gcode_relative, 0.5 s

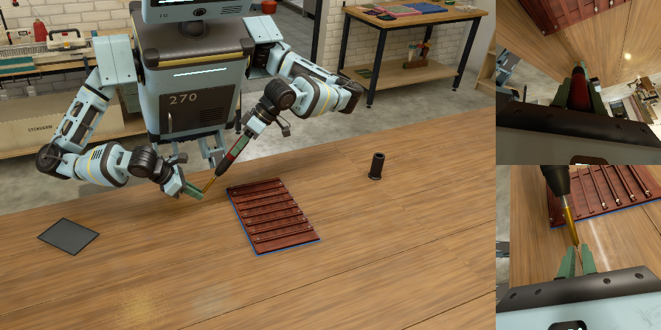R 393 -90 825, 6 71 -70, 100 -8 0, 14. L 404 32 963, -6 -62 -79, 83 -47 31, 30. Base. Camera 1350 -306 1604, -76 30 -57, 36 93 1

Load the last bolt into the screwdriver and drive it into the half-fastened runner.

T1 G91 G1 X-1.3 Y-19.3 Z17.6
T2 G91 G1 X-2.7 Y22.5 Z2.1 A1.7 B0.0 C0.5 S0.3
